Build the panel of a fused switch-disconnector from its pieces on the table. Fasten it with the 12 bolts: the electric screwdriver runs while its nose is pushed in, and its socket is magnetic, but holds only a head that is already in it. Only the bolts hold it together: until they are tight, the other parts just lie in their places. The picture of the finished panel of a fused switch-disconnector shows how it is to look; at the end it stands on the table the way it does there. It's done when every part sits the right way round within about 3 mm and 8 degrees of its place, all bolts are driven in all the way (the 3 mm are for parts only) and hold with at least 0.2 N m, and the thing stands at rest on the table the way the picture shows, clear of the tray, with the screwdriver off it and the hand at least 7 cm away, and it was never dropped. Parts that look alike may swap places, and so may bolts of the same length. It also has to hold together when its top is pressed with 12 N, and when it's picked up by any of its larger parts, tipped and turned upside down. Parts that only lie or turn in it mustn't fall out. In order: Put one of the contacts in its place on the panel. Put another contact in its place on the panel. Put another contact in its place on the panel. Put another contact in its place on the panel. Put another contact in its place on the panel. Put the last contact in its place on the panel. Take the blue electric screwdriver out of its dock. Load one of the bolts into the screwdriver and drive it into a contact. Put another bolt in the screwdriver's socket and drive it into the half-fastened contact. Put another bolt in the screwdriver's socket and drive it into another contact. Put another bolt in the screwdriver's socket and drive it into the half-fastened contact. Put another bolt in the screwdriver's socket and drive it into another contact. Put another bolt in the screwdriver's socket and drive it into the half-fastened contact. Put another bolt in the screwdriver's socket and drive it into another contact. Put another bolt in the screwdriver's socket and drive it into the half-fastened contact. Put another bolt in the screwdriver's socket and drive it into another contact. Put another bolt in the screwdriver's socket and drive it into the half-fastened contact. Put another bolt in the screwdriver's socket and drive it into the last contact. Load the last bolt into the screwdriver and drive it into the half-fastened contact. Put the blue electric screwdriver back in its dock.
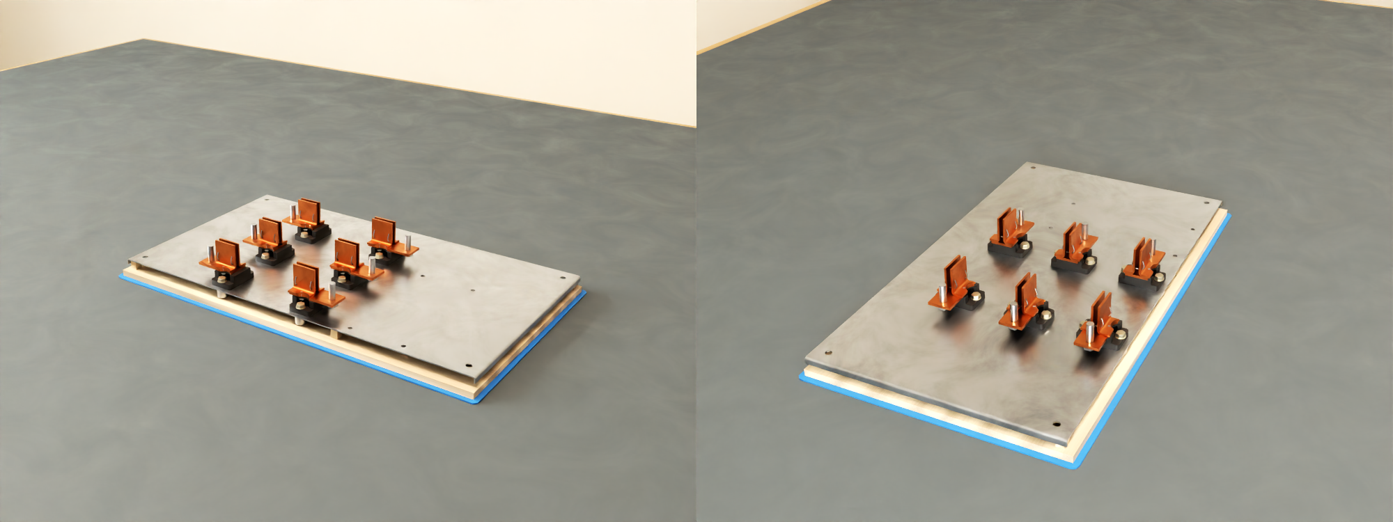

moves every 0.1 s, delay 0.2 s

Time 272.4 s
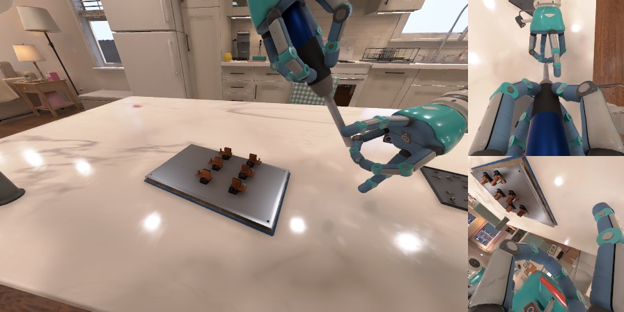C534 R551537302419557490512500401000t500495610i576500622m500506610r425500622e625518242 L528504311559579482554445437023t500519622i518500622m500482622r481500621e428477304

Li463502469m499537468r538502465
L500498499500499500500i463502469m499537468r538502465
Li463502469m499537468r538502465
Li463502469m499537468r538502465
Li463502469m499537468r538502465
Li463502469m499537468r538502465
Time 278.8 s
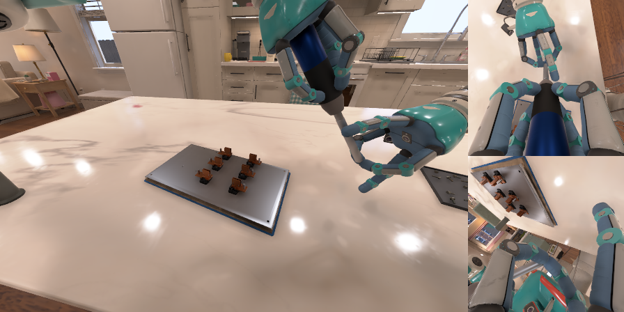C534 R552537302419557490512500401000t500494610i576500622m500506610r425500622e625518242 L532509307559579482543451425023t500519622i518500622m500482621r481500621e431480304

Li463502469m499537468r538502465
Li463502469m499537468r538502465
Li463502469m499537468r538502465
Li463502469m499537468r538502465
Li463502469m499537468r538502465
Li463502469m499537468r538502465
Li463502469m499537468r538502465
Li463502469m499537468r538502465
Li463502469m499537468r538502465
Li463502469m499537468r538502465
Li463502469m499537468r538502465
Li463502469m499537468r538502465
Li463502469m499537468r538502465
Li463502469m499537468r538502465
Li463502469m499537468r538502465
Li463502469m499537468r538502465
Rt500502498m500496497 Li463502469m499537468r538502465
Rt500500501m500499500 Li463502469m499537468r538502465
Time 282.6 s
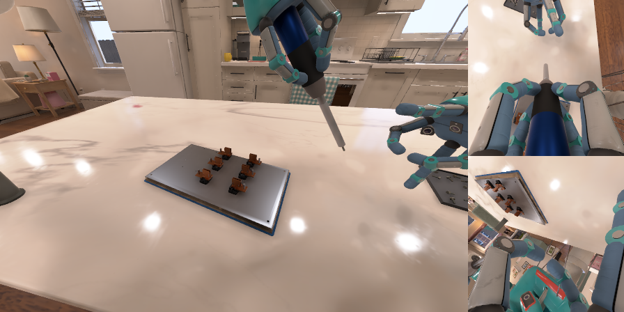C534 R575535303425566491511499401011t500488611i596500609m500512611r409500613e632511237 L523504317553583483544456422023t500519622i518500622m500482621r481500621e428475304

R538507505502503470500 L463504527510509519500i463502469m499537468r538502465
R539507505502503467500r496500497 L462505526510511521500i463502468m499537467r538502465
R540508505502504466500 L463506524509511521500i463502468m499537467r538502465
R540508505503504467500 L466507523508510519500i463502469m499537468r538502465
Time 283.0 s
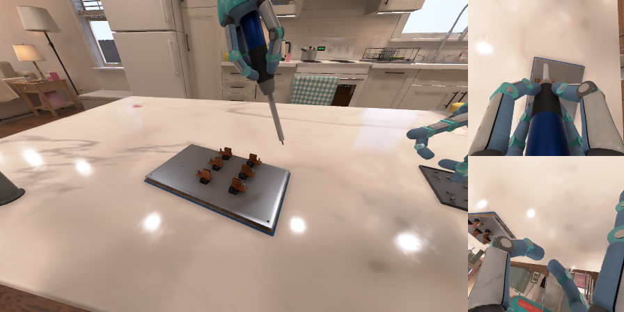C534 R590539305455589494507497400011t500488611i596500608m500512611r410500614e637500239 L508507328529595490542477412023t500519622i518500622m500482621r481500621e428467305

R540509505503503472500r497500497 L471509519507508516500i463502469m499537468r538502465
R540511506503502479500r497500497 L478512515505506513500i463502469m499537468r538502465
R537514505502502487500r497500497 L486513509503504509500i463502469m499537468r538502465
R530516503501501494500 L494512503i463502469m499537468r538502465
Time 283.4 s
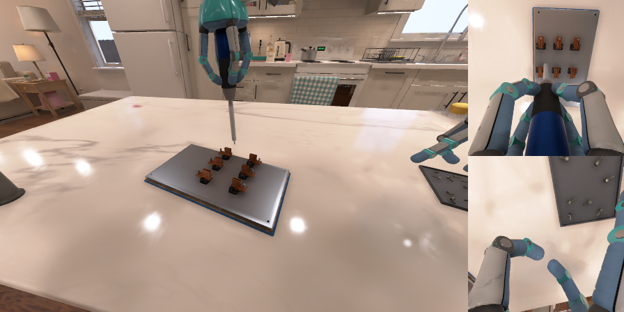C534 R609545308494600499502499400011t500488611i596500608m500512611r407500612e639494240 L495512337505600497534496406023t500519622i518500622m500482621r481500621e429464305

R520514502 L498509500i463502469m499537468r538502465
R510510501 L500505499i463502468m499537467r538502465
R504506500 L500502499i463502468m499537467r538502465
R501502499 Li463502469m499537468r538502465
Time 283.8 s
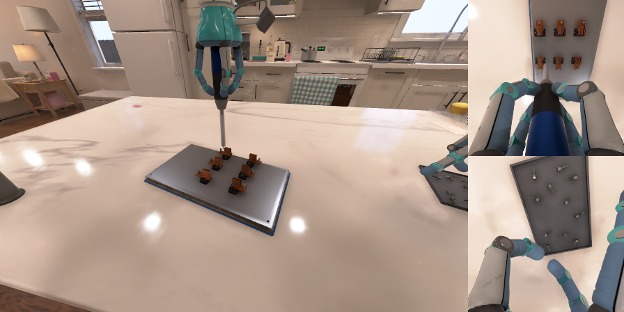C534 R618551309500600500501500400011t500488611i596500608m500512611r407500611e639495239 L493517338501600498533498406023t500519622i518500622m500482621r481500621e429466305

L500499499i463502469m499537468r538502465
Li463502469m499537468r538502465
Li463502469m499537468r538502465
Li463502469m499537468r538502465
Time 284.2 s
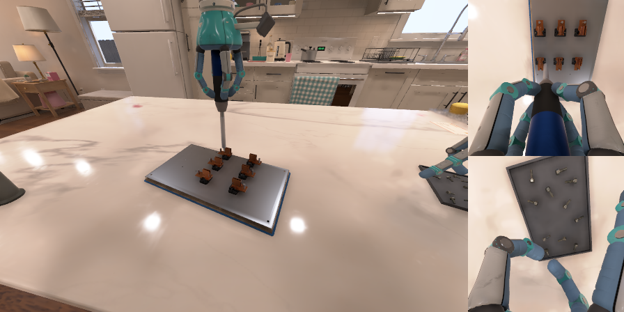C534 R618552309500600500501500400011t500488611i596500608m500512611r407500611e639495239 L493518338501600498533498406023t500519622i518500622m500482621r481500621e430466305

Li463502469m499537468r538502465
Li463502469m499537468r538502466
R500498499500500499500 Li463502469m499537468r538502466
Li463502469m499537468r538502465
Li463502469m499537468r538502465
Li463502469m499537468r538502466
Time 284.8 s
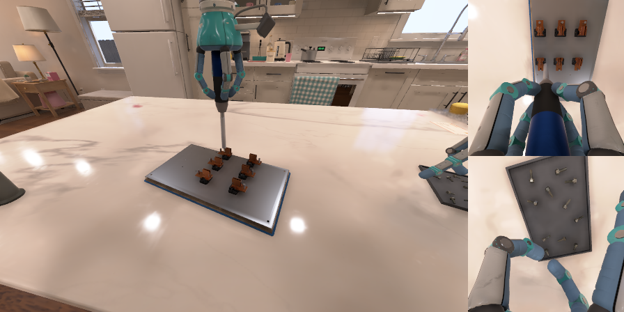C534 R618552309500600500501500400011t500488611i596500608m500512611r407500611e639495239 L493518338501600498533498406023t500519622i518500622m500482621r481500621e429466305

Li463502469m499537468r538502466
Li463502469m499537468r538502466
Li463502469m499537468r538502465
Li463502469m499537468r538502466
Li463502469m499537468r538502466
Li463502469m499537468r538502466
Li463502469m499537468r538502466
Li463502469m499537468r538502466
Li463502469m499537468r538502466
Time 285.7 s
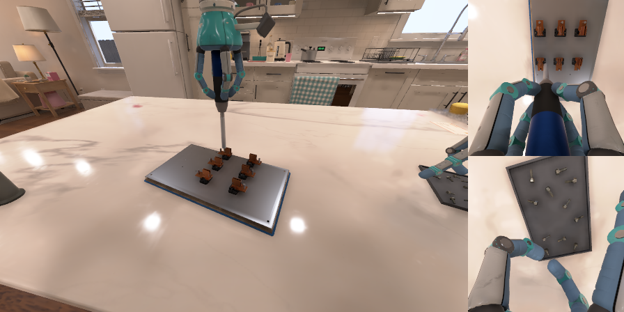C534 R618552309500600500501500400011t500488611i596500608m500512611r407500611e639495239 L493518338501600498533498406023t500519622i518500622m500482621r481500621e430466305

Li463502469m499537468r538502466
Li463502469m499537468r538502466
Li463502469m499537468r538502466
Li463502469m499537468r538502466
Li463502469m499537468r538502466
Li463502469m499537468r538502466
Li463502469m499537468r538502466
Li463502469m499537468r538502466
Li463502469m499537468r538502466
Li463502469m499537468r538502466
Li463502469m499537468r538502466
Li463502469m499537468r538502466
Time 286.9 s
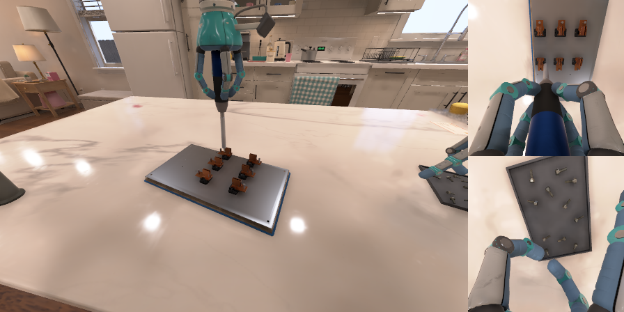C534 R618552309500600500501500400011t500488611i596500608m500512611r407500611e639495239 L493517338501600498533498406023t500519622i518500622m500482621r481500621e430466305

Li463502469m499537468r538502466
Li463502469m499537468r538502466
Li463502469m499537468r538502466
Li463502469m499537468r538502466
Li463502469m499537468r538502466
Li463502469m499537468r538502466
Li463502469m499537468r538502466
Li463502469m499537468r538502466
Li463502469m499537468r538502466
Li463502469m499537468r538502466
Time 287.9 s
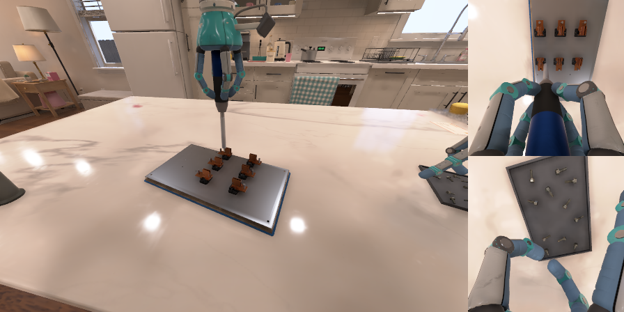C534 R618552309500600500501500400011t500488611i596500608m500512611r407500611e639495239 L493517338501600498533498406023t500519622i518500622m500482621r481500621e430466305

Li463502469m499537468r538502466
Li463502469m499537468r538502466
Li463502469m499537468r538502466
Li463502469m499537468r538502466
Li463502469m499537468r538502466
Li463502469m499537468r538502466
Li463502469m499537468r538502466
Li463502469m499537468r538502466
Li463502469m499537468r538502466
Li463502469m499537468r538502466
Li463502469m499537468r538502466
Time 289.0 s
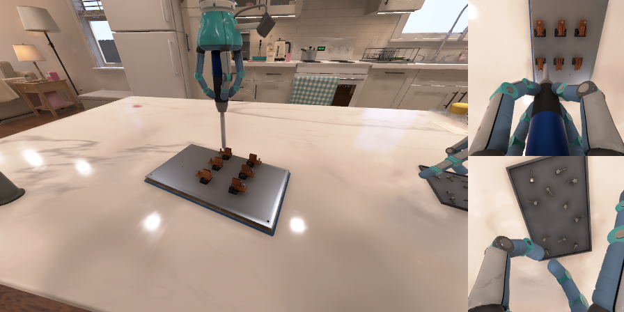C534 R618552309500600500501500400011t500488611i596500608m500512611r407500611e639495239 L493517338501600498533498406023t500519622i518500622m500482621r481500621e430466305

Li463502469m499537468r538502466
Li463502469m499537468r538502466
Li463502469m499537468r538502466
Li463502469m499537468r538502466
Li463502469m499537468r538502466
Li463502469m499537468r538502466
Li463502469m499537468r538502466
Li463502469m499537468r538502466
Li463502469m499537468r538502466
Li463502469m499537468r538502466
Li463502469m499537468r538502466
Li463502469m499537468r538502466
Li463502469m499537468r538502466
Li463502469m499537468r538502466
Li463502469m499537468r538502466
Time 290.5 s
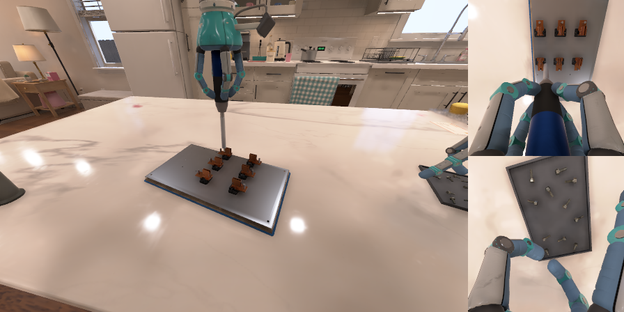C534 R618552309500600500501500400011t500488611i596500608m500512611r407500611e639495239 L493517338501600498533498406023t500519622i518500622m500482621r481500621e430466305

Li463502469m499537468r538502466
Li463502469m499537468r538502466
Li463502469m499537468r538502466
Li463502469m499537468r538502466
Li463502469m499537468r538502466
Li463502469m499537468r538502466
Li463502469m499537468r538502466
Li463502469m499537468r538502466
Li463502469m499537468r538502466
Li463502469m499537468r538502466
Li463502469m499537468r538502466
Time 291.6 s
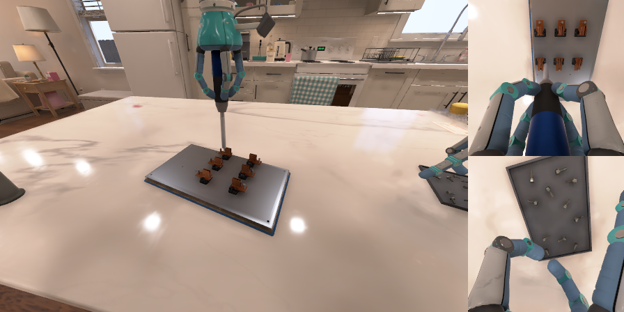C534 R618552309500600500501500400011t500488611i596500608m500512611r407500611e639495239 L493518338501600498533498406023t500519622i518500622m500482621r481500621e430466305

Li463502469m499537468r538502466
Li463502469m499537468r538502466
Li463502469m499537468r538502466
Li463502469m499537468r538502466
Li463502469m499537468r538502466
Li463502469m499537468r538502466
Li463502469m499537468r538502466
Li463502469m499537468r538502466
Li463502469m499537468r538502466
Li463502469r538502466
Li463502469r538502466
Li463502469r538502466
Li463502469r538502466
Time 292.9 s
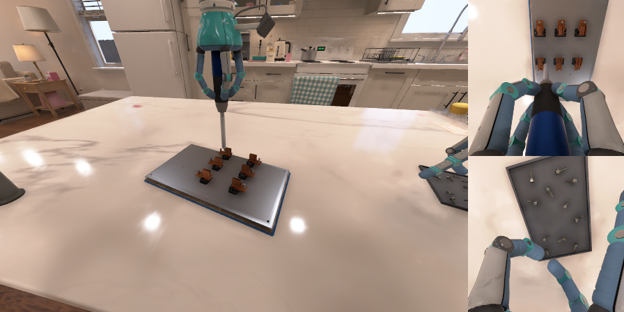C534 R618552309500600500501500400011t500488611i596500608m500512611r407500611e639495239 L493517338501600498533498406023t500519622i518500622m500482621r481500621e430466305

Li463502469r538502466
Li463502469r538502466
Li463502469r538502466
Li463502469r538502466
R500499500 Li463502469r538502466
R500503499 L500500500i463502469r538502466
R501508499500501501500 L500503500i463502469r538502466
R502515499500502501500 L500505500i463502469r538502466
R501520499500503500500 L500505499i463502469r538502466
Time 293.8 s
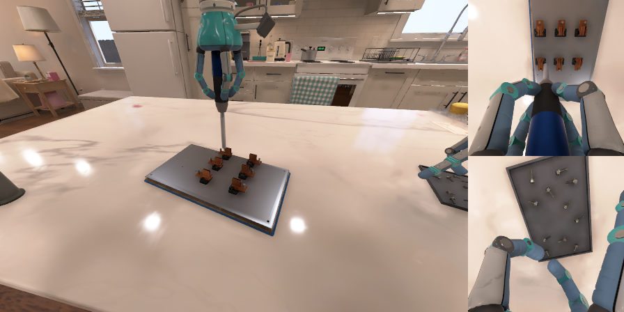C534 R618553309500600500501500400011t500488611i596500608m500512611r407500611e638496239 L493518339501600498533498406023t500519622i518500622m500482621r481500621e430467305

R501518499 L500504499i463502469r538502466
R500514499 L500503499i463502469r538502466
R500508499 L500502499i463502469r538502466
R500504499 L500502499i463502469r538502466
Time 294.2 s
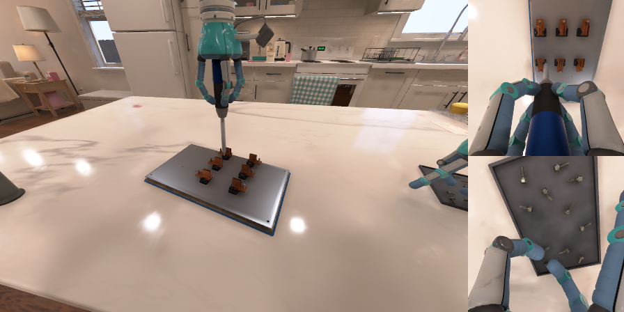C534 R619561309500600500498500400011t500488611i596500608m500512611r407500611e637499239 L493521339501600498533498406023t500519622i518500622m500482621r481500621e430468305

L500501499i463502469r538502466
R500500499 Li463502469r538502466
Li463502469r538502466
L500499499i463502469r538502466
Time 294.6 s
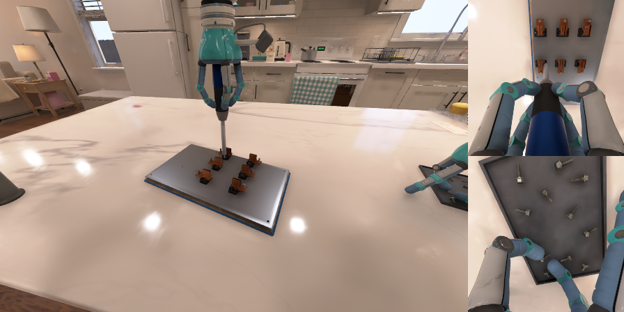C534 R619564309500600500498500400011t500488611i596500608m500512611r407500611e637500239 L493523339501600498533498406023t500519622i518500622m500482621r481500621e430469305

Li463502469r538502466
Li463502469r538502466
L500498499i463502469r538502466
L500499499i463502469r538502466
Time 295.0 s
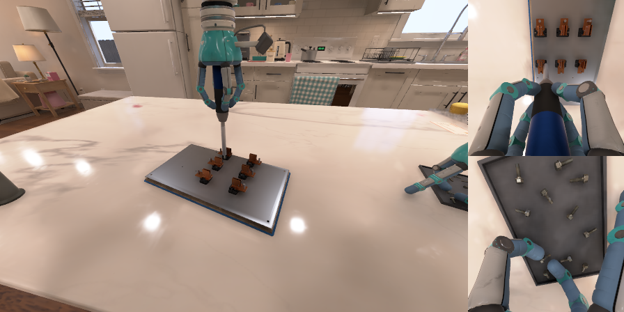C534 R619564309500600500498500400011t500488611i596500608m500512611r407500611e637500239 L494523339501600498533498406023t500519622i518500622m500482621r481500621e430469305

R500499499 Li463502469r538502466
Li463502469r538502466
Li463502469r538502466
Li463502469r538502466
Li463502469r538502466
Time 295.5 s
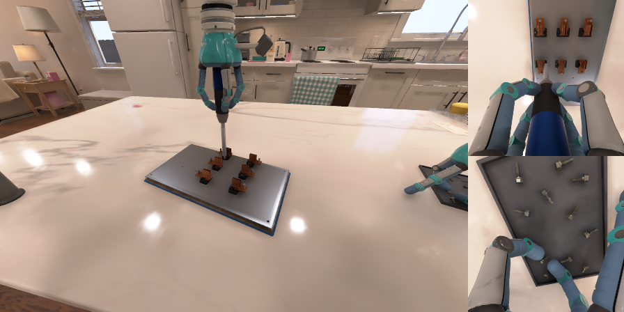C534 R619564309500600500498500400011t500488611i596500608m500512611r407500611e637500239 L494524339501600498533498406023t500519622i518500622m500482621r481500621e430469305

R500498499 Li463502469r538502466
Li463502469r538502466
Li463502469r538502466
Li463502469r538502466
Li463502469r538502466
Li463502469r538502466
R500499499 Li463502469r538502466
R500500499 Li463502469r538502466
R500502499 Li463502469r538502466
R499503499 Li463502469r538502466
R499503498t500504501m500496501 Li463502469r538502466
Rt500504501 Li463502469r538502466
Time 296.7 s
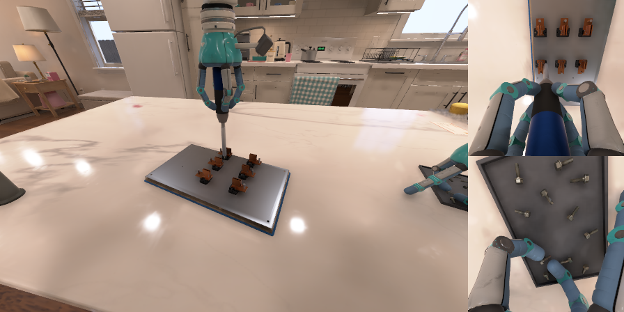C534 R619564309500600500498500400010t500488610i596500608m500512610r407500611e637501239 L494524339501600498533498406023t500519622i518500622m500482621r481500621e430469305

R500503498t500504501m500496501 Li463502469r538502466
Rt500504501m500496501 Li463502469r538502466
Rt500504501m500497501 Li463502469r538502466
R500502498t500499501m500501501 Li463502469r538502466
